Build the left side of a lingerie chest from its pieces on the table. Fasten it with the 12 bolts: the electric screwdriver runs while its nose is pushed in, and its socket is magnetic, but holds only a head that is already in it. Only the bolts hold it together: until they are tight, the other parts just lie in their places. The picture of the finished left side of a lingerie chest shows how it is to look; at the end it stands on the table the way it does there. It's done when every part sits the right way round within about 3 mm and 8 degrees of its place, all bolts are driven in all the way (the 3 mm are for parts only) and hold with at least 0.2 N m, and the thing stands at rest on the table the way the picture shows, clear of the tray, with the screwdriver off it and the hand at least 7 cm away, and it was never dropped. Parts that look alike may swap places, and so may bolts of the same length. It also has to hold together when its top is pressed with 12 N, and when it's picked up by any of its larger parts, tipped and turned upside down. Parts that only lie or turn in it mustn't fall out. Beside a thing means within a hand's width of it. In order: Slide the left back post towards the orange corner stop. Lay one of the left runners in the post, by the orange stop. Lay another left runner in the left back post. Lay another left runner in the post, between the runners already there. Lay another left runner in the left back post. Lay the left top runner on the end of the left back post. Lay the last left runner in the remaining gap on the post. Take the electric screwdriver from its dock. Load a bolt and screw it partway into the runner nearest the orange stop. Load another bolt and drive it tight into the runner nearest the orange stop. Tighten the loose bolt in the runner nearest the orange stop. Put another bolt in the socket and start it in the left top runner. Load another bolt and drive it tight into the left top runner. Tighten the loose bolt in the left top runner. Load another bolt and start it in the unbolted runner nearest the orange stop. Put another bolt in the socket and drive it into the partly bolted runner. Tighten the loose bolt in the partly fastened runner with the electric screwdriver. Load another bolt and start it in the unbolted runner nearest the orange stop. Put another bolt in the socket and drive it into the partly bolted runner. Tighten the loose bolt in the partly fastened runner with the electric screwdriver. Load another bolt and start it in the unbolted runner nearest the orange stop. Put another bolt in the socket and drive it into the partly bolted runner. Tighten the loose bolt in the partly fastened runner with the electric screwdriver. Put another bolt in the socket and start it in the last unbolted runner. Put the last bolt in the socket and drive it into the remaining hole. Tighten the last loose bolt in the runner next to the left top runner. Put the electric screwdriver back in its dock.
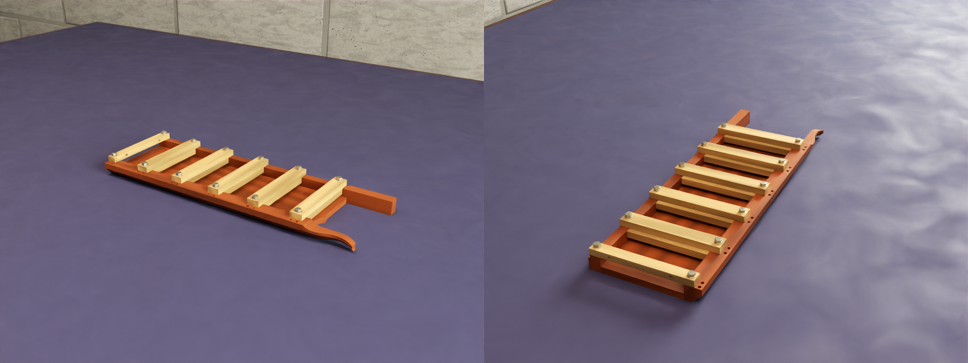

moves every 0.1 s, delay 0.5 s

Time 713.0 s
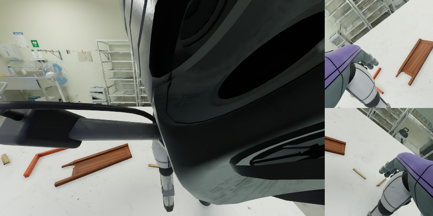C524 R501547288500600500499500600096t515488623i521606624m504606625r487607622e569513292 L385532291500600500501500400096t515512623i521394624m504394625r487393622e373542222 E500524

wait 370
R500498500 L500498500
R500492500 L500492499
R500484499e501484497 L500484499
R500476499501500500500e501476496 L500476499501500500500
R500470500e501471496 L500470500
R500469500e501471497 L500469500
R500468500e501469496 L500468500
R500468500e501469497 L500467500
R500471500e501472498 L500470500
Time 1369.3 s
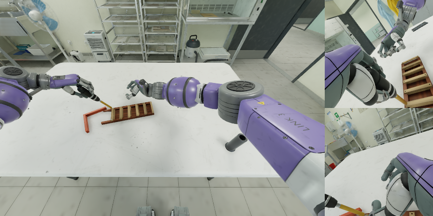C550 R450601363413549490488500599029t516517607i516577608m506544574r490540566e550553301 L408593352537591519421542456022t516475625i525438625m506439626r490457556e392560266 E500550

hold
hold
hold
hold
Lm499511495
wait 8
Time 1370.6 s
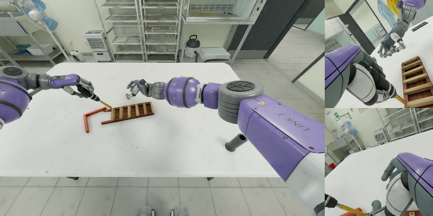C550 R450601363413549490488500599029t516517607i516577608m506544574r490540566e550553301 L408593352537591519421542456022t516475625i524438625m506439626r490457556e392560266 E500550

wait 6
L504498502499500502500
L511495506496500507500m500510496
L517493510494500510500
L518493512493500512500t501478494
L519494512493500512500i498510496
L518495511493500512500m499511495
L518497511493500512500
L518499511493500512500i498510497
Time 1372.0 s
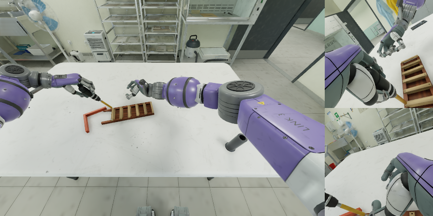C550 R450601363413549490488500599029t516517607i516577608m506544574r490540566e551553301 L410592353533593517419537455022t516475625i524438625m506439626r490457556e392559267 E500550

L515500509494500509500
hold
L501499501
hold
hold
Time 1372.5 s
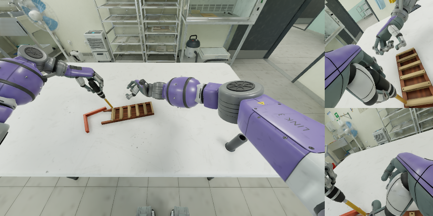C550 R450601363413549490488500599029t516517607i516577608m506544574r490540566e551553301 L419590359510599503413511451022t515475625i524438625m505439626r490457556e398554277 E500550

hold
hold
Lt501478493
hold
hold
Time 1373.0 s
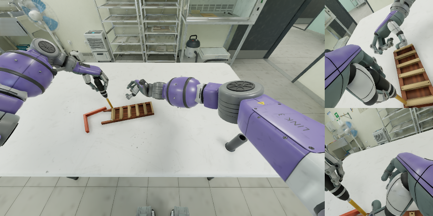C550 R450601363413549490488500599029t516517607i516577608m506544574r490540566e551553301 L422590360505600499413504451022t516475625i524438625m505439626r490457556e400553280 E500550

hold
hold
hold
hold
hold
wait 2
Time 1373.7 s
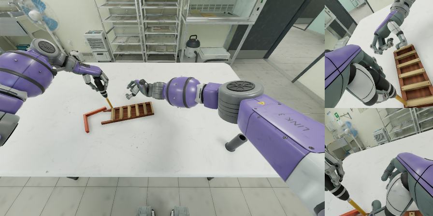C550 R450601363413549490488500599029t516517607i516577608m506544574r490540566e550553301 L421590360505600499413504451021t515475624i524438625m505439626r490457556e400553279 E500550

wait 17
Lt500478494
Li497511496
hold
Li498511496
Lt502478494
hold
Li498510497
hold
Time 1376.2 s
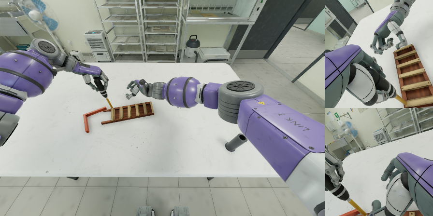C550 R450601363413549490488500599029t516517607i516577608m506544574r490540566e550553301 L421590360505600499413504451022t514475625i524438625m505439626r490457556e400553279 E500550

hold
hold
L501499500
hold
hold
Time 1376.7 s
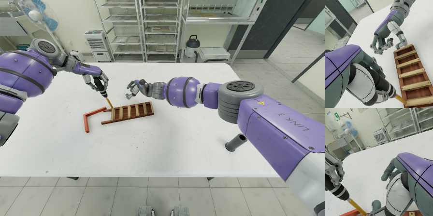C550 R450601363413549490488500599029t516517607i516577608m506544574r490540566e550553301 L421590360505600499413504451022t514475625i524438625m505439626r490457556e400553279 E500550

hold
L501500500
L501502500
L500503500
hold
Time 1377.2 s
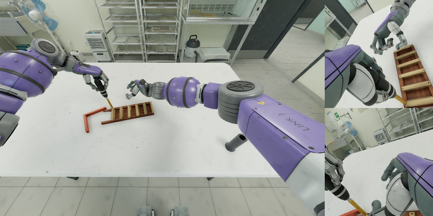C550 R450601363413549490488500599029t516517607i516577608m506544574r490540566e550553301 L422590360505600499413504451022t514475625i523438625m505439626r490457556e400553279 E500550

hold
hold
hold
hold
hold
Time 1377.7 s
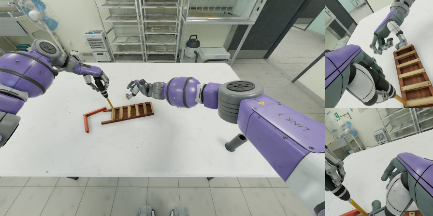C550 R450601363413549490488500599029t516517607i516577608m506544574r490540566e550553301 L422591360505600499413504451022t514475625i523438625m505439626r490457556e400553280 E500550

hold
hold
hold
Lt503478493
hold
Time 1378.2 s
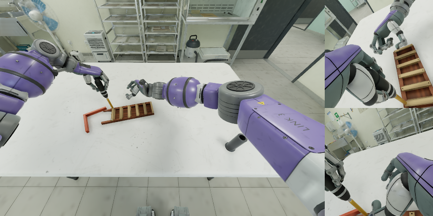C550 R450601363413549490488500599029t516517607i516577608m506544574r490540566e550553301 L422591360505600499413504451022t514475625i523438625m505439626r490457556e400553280 E500550

hold
hold
Lt501478494m501510496
hold
Lm500510496
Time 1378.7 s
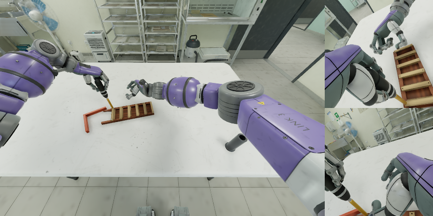C550 R450601363413549490488500599029t516517607i516577608m506544574r490540566e550553301 L422591360505600499413504451022t515475624i523438625m505439626r490457556e400553280 E500550

hold
hold
hold
hold
hold
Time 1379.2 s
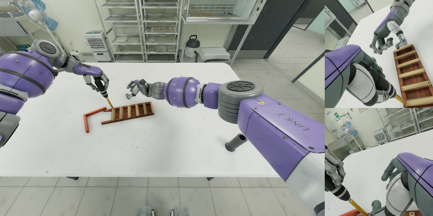C550 R450601363413549490488500599029t516517607i516577608m506544574r490540566e550553301 L422591360505600499413504451022t515476624i523438625m507439626r490457556e400553280 E500550

hold
hold
hold
hold
hold
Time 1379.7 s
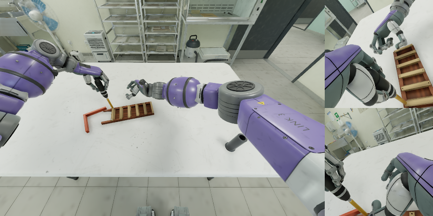C550 R450601363413549490488500599029t516517607i516577608m506544574r490540566e550553301 L422591360505600499413504451022t515475624i523438625m506439626r490457556e400553280 E500550

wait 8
L500499500
L500497500
L499497499
L499497499
L499498499
Lt501478494
L499500500
L500503501
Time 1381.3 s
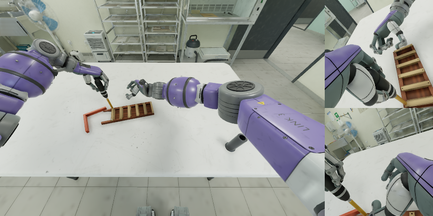C550 R450601363413549490488500599029t516517607i516577608m506544574r490540566e550553301 L422591360505600499413504451022t515475624i523438625m506439626r490457556e400553279 E500550

hold
hold
L500501500
hold
hold
hold
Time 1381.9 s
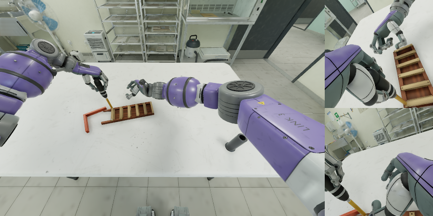C550 R450601363413549490488500599029t516517607i516577608m506544574r490540566e550553301 L421591360505600499413504451022t515475624i523438625m506439626r490457556e400553279 E500550

hold
hold
hold
hold
hold
hold
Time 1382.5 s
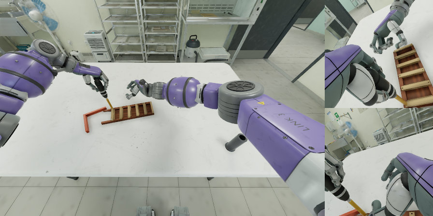C550 R450601363413549490488500599029t516517607i516577608m506544574r490540566e550553301 L421591360505600499413504451022t515475624i523438625m506439626r490457556e400553280 E500550

hold
hold
hold
hold
hold
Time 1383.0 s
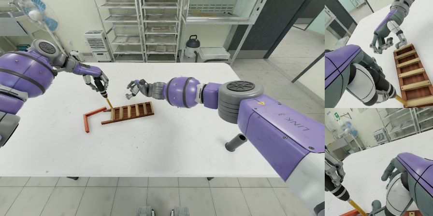C550 R450601363413549490488500599029t516517607i516577608m506544574r490540566e550553301 L421591360505600499413504451022t515475624i523438625m506439626r490457556e400553280 E500550

hold
hold
hold
hold
hold
